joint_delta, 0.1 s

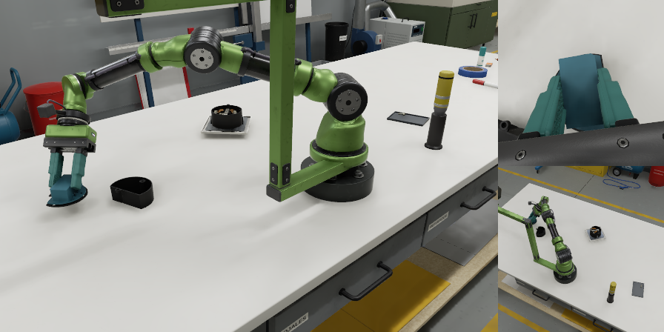R joints -54 65 -20 49 31 94 41, 311 517 827, -46 45 -76, 69 72 0, 36. Camera -573 751 1269, 69 -58 -44, -65 -76 -2

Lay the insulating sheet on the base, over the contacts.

R516482500498456544459464
